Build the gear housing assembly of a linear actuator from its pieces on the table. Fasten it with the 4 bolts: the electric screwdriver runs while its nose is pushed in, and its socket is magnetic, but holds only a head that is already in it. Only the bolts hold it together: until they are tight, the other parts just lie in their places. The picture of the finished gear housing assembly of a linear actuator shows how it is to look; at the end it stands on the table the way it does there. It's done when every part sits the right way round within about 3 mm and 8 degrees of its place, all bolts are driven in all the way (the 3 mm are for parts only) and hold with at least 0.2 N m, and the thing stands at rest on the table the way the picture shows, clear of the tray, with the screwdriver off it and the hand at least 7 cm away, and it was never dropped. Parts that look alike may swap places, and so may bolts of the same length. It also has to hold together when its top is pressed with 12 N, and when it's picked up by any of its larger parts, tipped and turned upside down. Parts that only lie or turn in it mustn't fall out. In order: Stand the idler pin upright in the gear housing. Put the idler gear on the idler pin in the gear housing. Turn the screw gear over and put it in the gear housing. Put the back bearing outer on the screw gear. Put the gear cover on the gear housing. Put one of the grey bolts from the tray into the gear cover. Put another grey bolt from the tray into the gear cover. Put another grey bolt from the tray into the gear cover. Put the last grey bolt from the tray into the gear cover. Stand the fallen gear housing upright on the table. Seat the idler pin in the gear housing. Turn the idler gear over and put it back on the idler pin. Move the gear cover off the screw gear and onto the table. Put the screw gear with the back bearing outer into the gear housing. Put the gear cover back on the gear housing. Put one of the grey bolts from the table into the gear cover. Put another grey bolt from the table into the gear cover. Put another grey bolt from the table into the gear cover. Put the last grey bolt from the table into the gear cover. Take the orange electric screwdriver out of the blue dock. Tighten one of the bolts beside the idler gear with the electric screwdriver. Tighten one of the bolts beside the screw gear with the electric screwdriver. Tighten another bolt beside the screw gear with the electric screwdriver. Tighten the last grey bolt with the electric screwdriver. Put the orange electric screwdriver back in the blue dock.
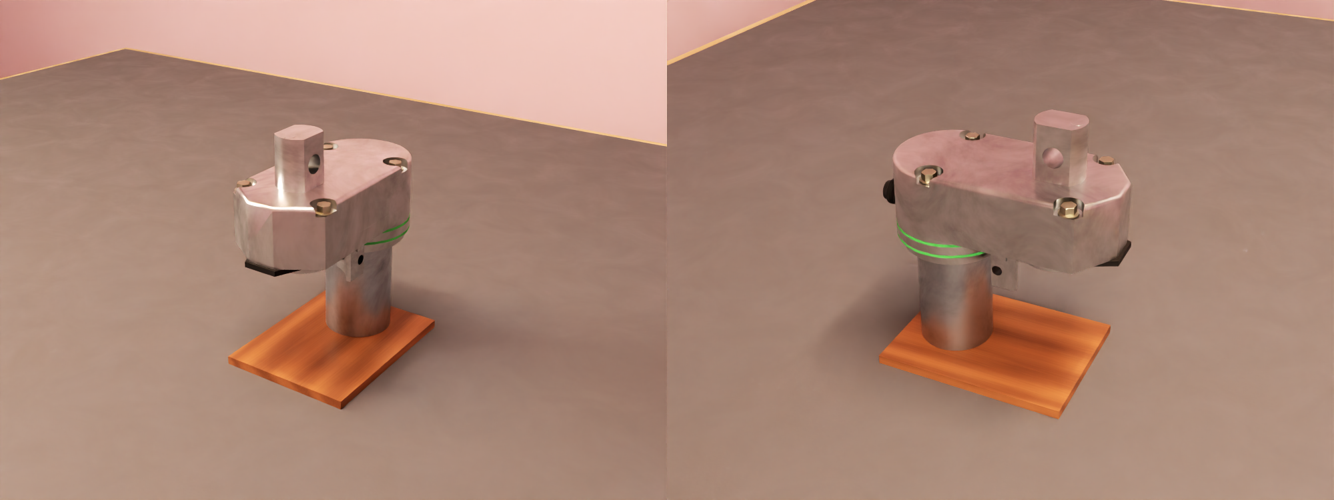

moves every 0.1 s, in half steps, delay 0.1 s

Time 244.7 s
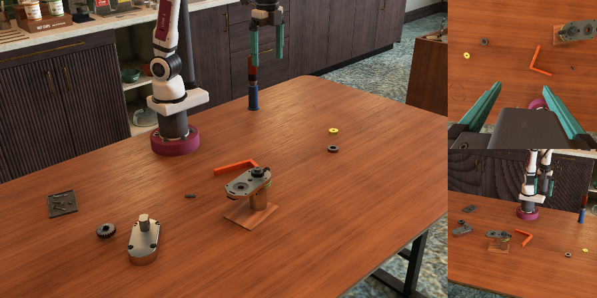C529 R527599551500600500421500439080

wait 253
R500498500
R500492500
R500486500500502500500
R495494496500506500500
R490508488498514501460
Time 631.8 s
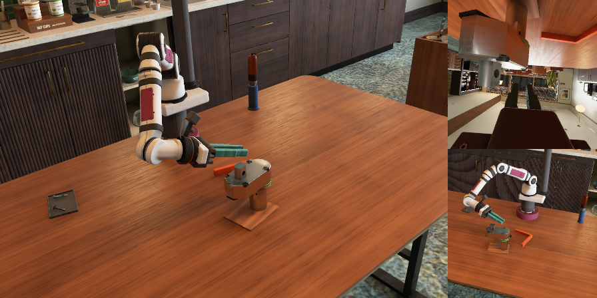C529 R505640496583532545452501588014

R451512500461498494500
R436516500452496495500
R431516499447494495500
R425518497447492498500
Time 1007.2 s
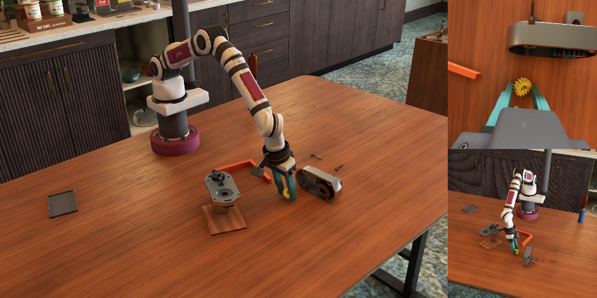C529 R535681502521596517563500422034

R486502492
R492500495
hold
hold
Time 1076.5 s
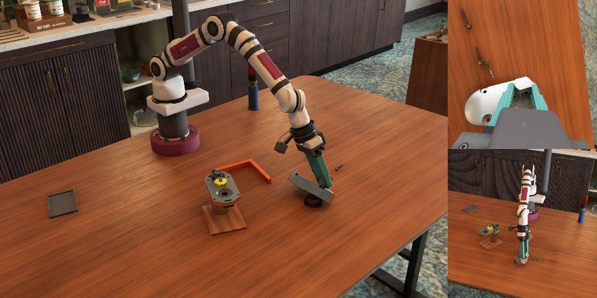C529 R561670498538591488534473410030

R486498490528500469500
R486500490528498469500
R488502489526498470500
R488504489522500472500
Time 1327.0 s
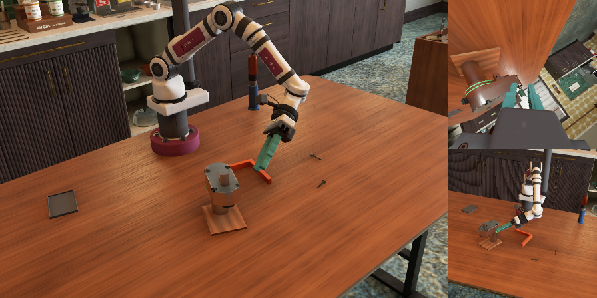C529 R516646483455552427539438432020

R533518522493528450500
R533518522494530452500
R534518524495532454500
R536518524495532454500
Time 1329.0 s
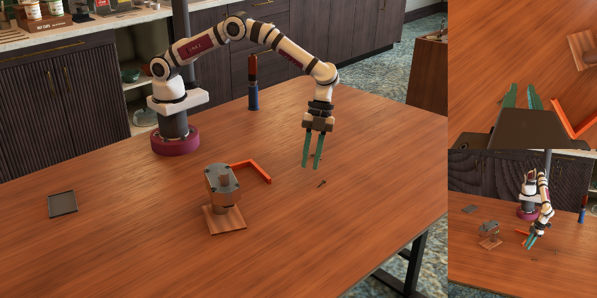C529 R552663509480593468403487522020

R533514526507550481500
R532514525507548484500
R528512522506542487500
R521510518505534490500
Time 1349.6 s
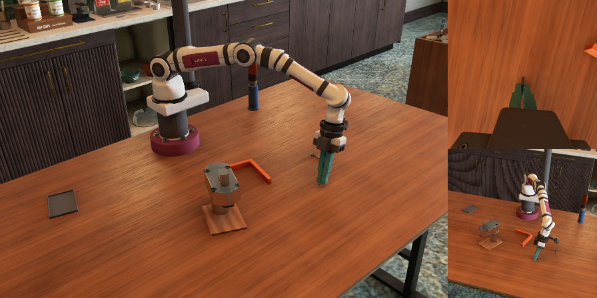C529 R562680516485598486428499570004

R515426479503504486500
R518410468505504478500
R516400462507504474500
R512398459506506472500
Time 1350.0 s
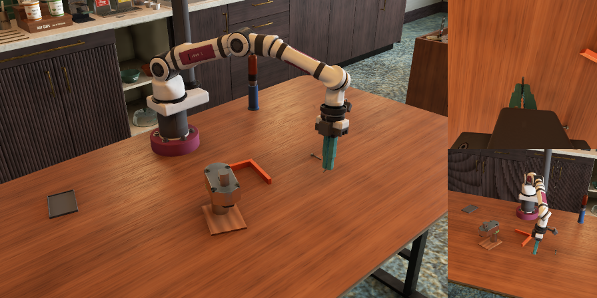C529 R565663511497599488430506571004

R507398458506506472500
R502400458508504471500
R495402458510504470500
R486402459509504469500
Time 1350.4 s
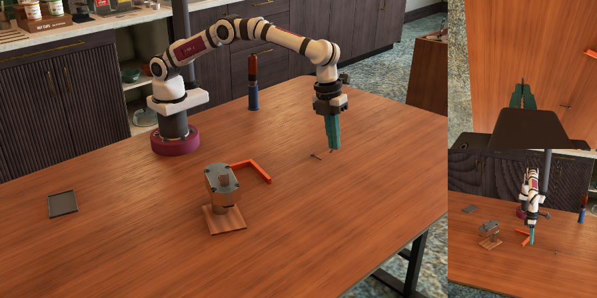C529 R566645503514599493435515574004

R476402461509504469500
R466406460510504468500
R455414458514504465500
R446424459515506464500
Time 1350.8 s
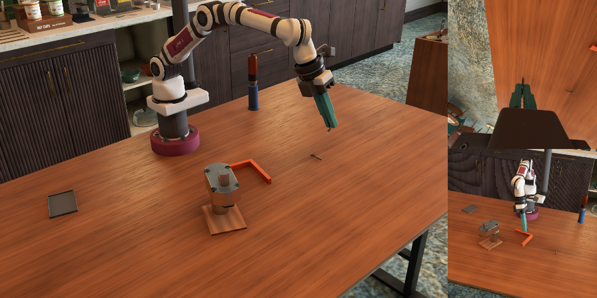C529 R560622493540592499443525578004

R437436459514508463500
R430446456514510463500
R425454455513512461500
R425462455513514461500
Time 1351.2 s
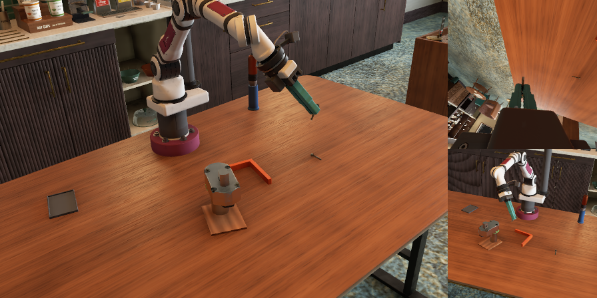C529 R546609484563577505456531584004

R424470453512518462500
R421480450510522463500
R418496452509526466500
R415510454510528470500
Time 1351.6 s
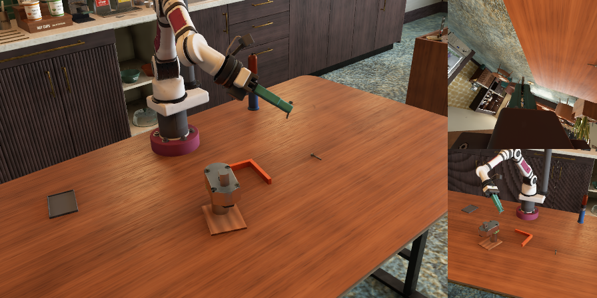C529 R530603475583556499478534591004

R415526459512530474500
R418538464515530474500
R421550472517530478500
R422560478519530481500
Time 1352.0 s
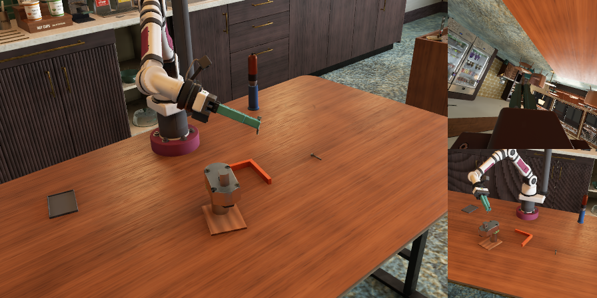C529 R514608467590541486502529596004

R426570487518530484500
R430574497520530487500
R437576502521528489500
R447572505520524490500
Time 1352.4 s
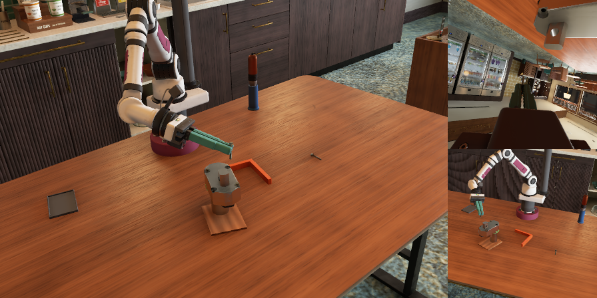C529 R496624465590531469529513595004

R458562508516520492500
R469550507514516496500
R480544506511510498500
R486542504506506499500
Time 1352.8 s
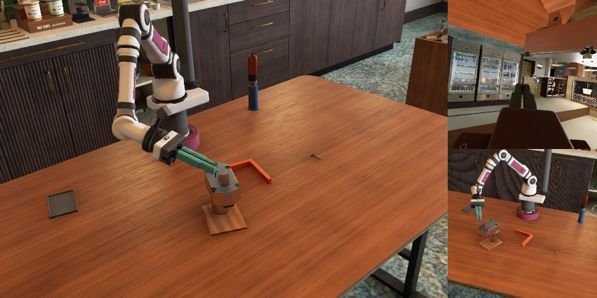C529 R489635466587530461541501591004

R492536505
R497528502
R500516500
hold
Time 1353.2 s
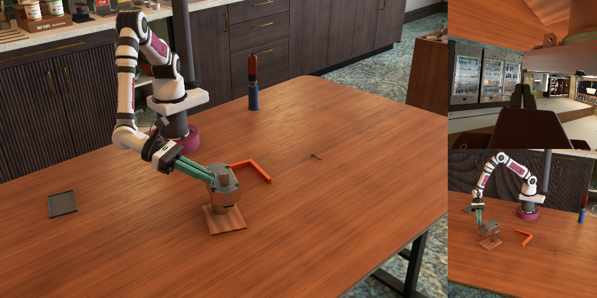C529 R486643467586530459543499590004

hold
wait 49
R499502503
R498504504
R498506504
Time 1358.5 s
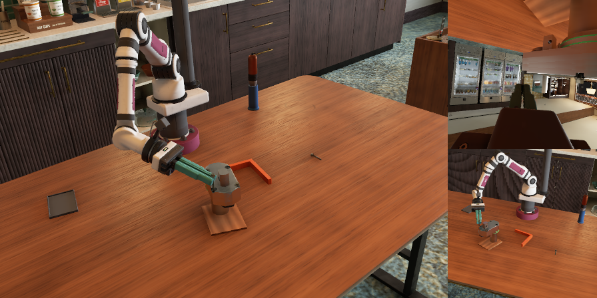C529 R486643467586530459543499590004

R499508503
R500510500
R500510500
R500508500
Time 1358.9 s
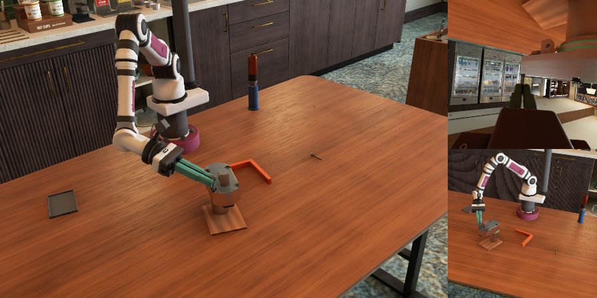C529 R486645467586530459543499590004

hold
R500504500
R500504500
R500504500
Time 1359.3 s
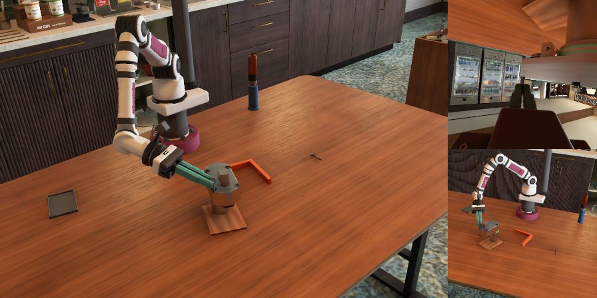C529 R486646467586530459543499590004

hold
R500504500
hold
R498504501
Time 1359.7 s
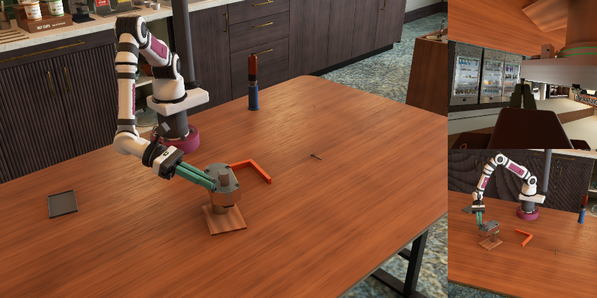C529 R486647467586530459543499590004

hold
hold
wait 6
R500500500500500500514
R500500500500500500510
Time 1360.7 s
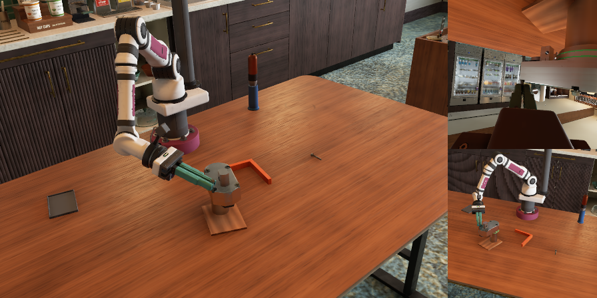C529 R486647468586530459543499590004

hold
hold
hold
R497492502
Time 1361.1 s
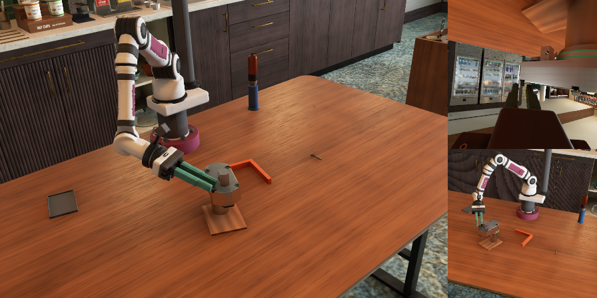C529 R486647468586530459543499590014

R493482504
R492478505
R490478504
R492486503
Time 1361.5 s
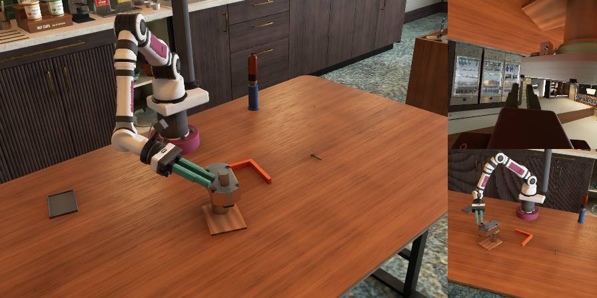C529 R485645468586530459543499590014

R497494502
hold
hold
hold
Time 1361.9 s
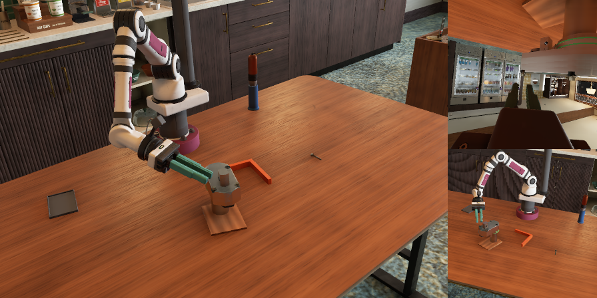C529 R484643469586530459543499590014

hold
hold
hold
hold
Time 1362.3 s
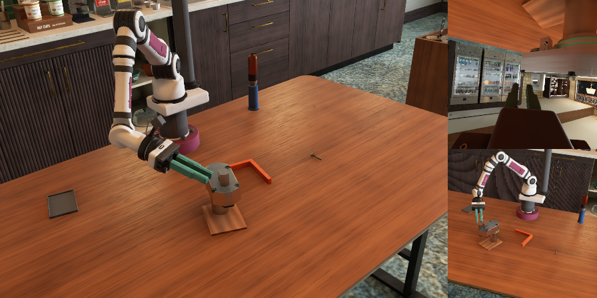C529 R484643469586530459543499590014

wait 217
R500492500
R500480500500500500506
R500466500
R500458500
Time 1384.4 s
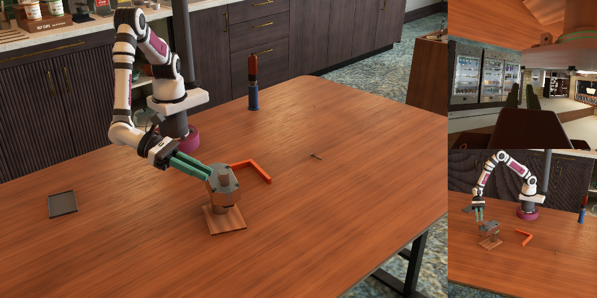C529 R484640469586530459543499590018

R503460501498500501500
R505470504498498504500
R512482511497494507500
R517488520495492510500
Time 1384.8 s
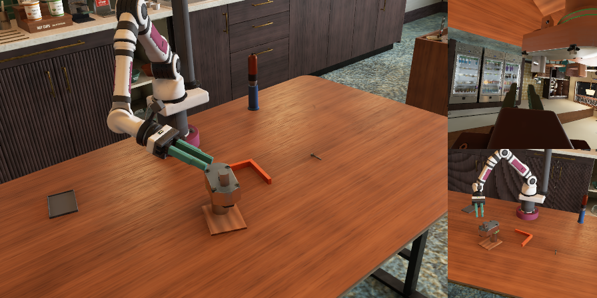C529 R484633469586531459543500590020

R526496531489486516500
R537504543483480522500
R547512556480474529500
R551516562476470534500
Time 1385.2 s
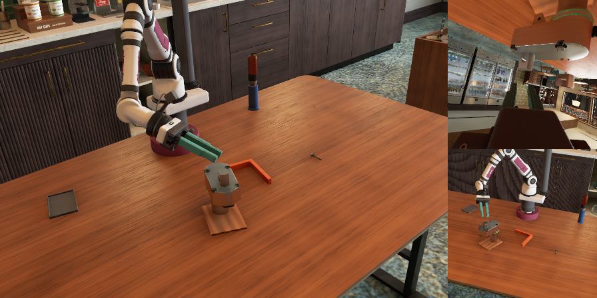C529 R491632477585540465532514594020

R554516563475468532500
R554518563475466532500
R553520561475464532500
R551520558474464530500
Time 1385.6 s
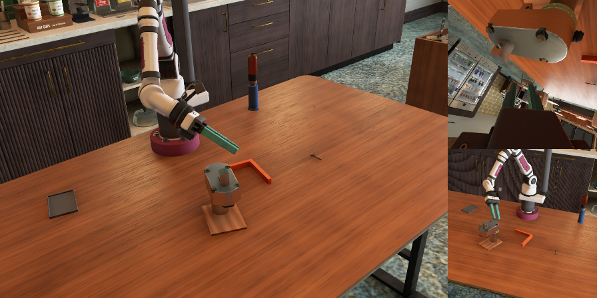C529 R501635488581553474508533594020

R549522559476464529500
R549522559478462528500
R551522558477460527500
R551524555477460527500
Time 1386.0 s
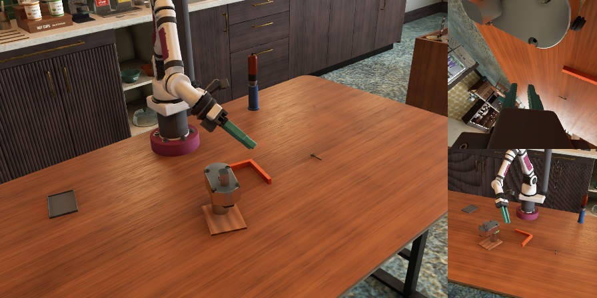C529 R512640500573566484476547585020

R551524555477460527500
R551522555475460525500
R549522556477460524500
R546522558477458524500
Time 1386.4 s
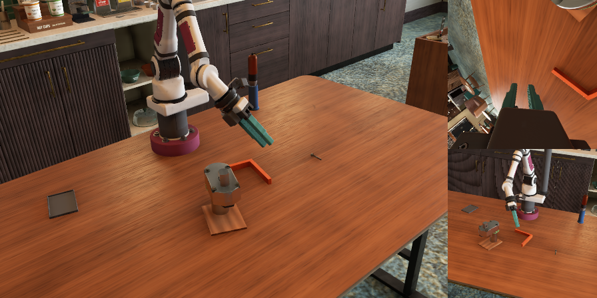C529 R524645513561578491441553561020

R547522556477458524500
R547524553478458521500
R547524553478456521500
R547524556481456522500
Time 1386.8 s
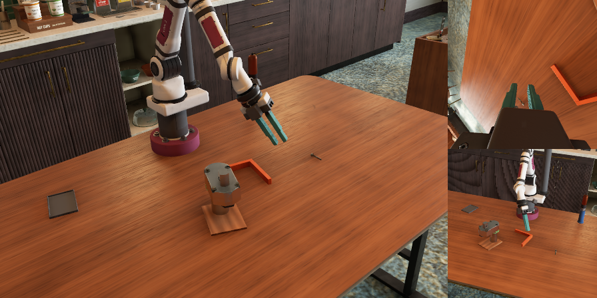C529 R534650524549587494418549530020

R547522553481456522500
R546524551481456522500
R546526551479456520500
R546526554479456520500
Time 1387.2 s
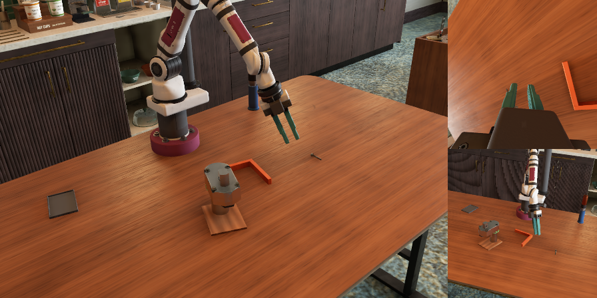C529 R544655535536593494407536495020

R546528554481454522500
R546530554482454521500
R545530552482456521500
R544528551483456518500
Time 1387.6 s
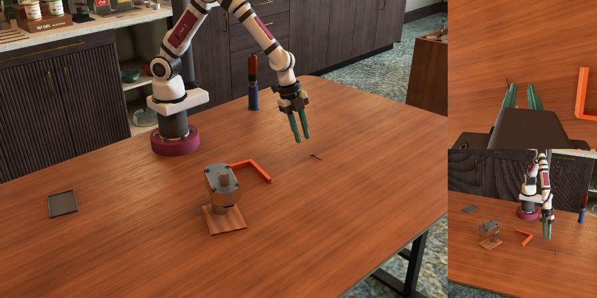C529 R554661547523597490410518461020

R539528544485460517500
R533526538488466515500
R523532526492476510500
R515538512496486505500
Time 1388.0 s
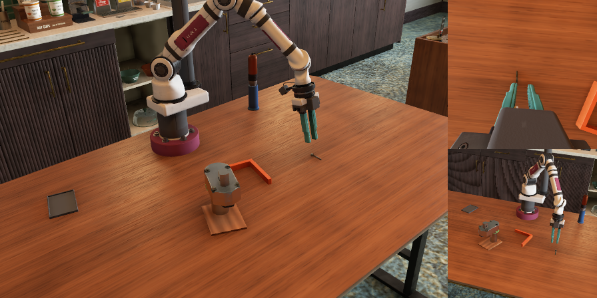C529 R562667555514598485422502437020

R509534504498494501500
R504526500
R502514499
hold
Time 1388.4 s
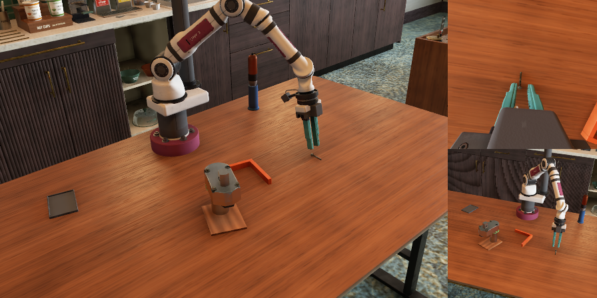C529 R563674556514598484425500434020

R500500500500500500500
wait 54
R501504502500500500493
R504512500
R507520500
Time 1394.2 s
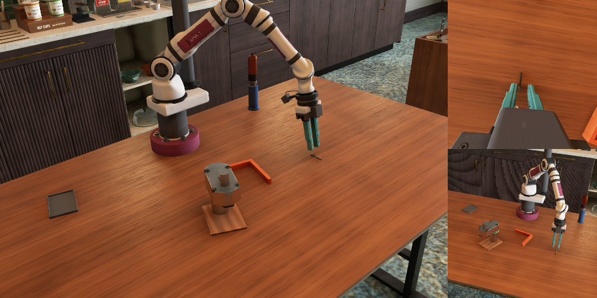C529 R564674556514598484425500434020

R507526500
R504528500
R504524500
R502516499
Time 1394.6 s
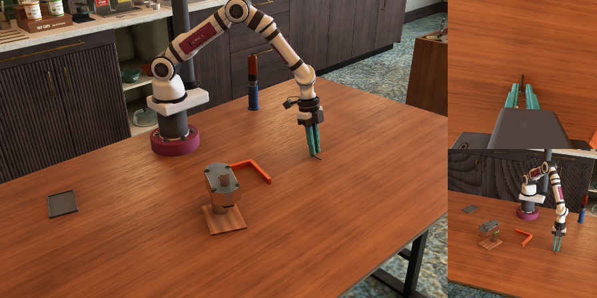C529 R565680556513598484425500434013

R500510500
R500508500
R502506499
R502504499
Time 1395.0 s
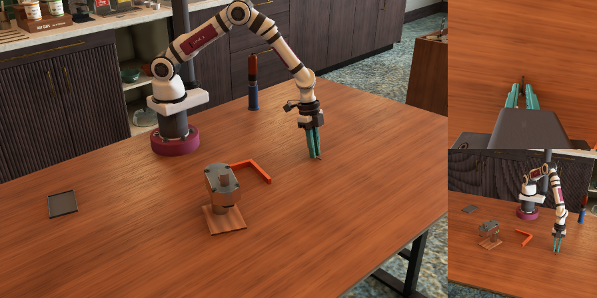C529 R565682556514598484425500434013

hold
R500502500
R500502500500500500487
hold
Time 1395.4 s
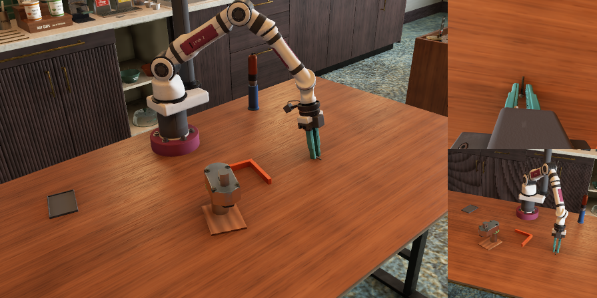C529 R565682556514598484425500434013

hold
hold
hold
hold
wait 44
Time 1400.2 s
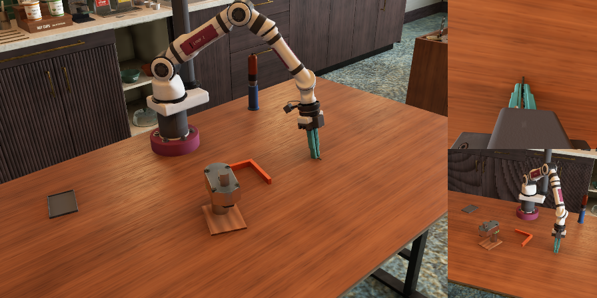C529 R565683556514598484425500434004

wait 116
R500492500
R500480500
R497472499500502500500
R495470496502504499500
R492472491506506499500
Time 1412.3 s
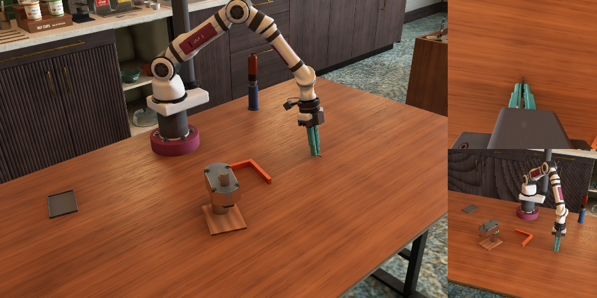C529 R565679556514598484425500434004

R485480488510510496500
R476484480513518494500
R465482470521528492500
R458478463527536490500
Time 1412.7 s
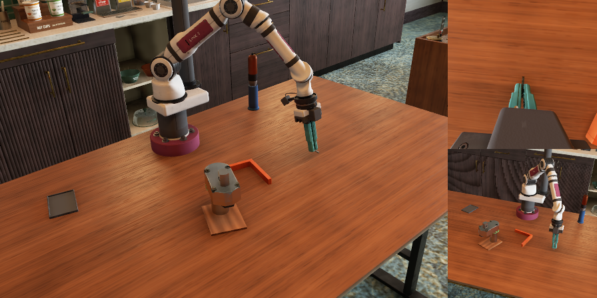C529 R563675554515598488421505439004

R450474458530540488500
R448474455530540488500
R445474454530542488500
R445474454533542489500
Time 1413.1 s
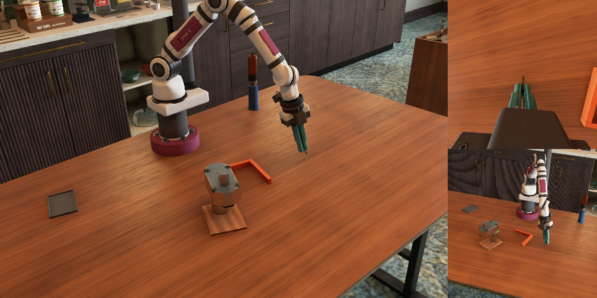C529 R552669545524597504408524468004

R447470453533542489500
R449470452533540489500
R449474452533540489500
R449474452533538489500
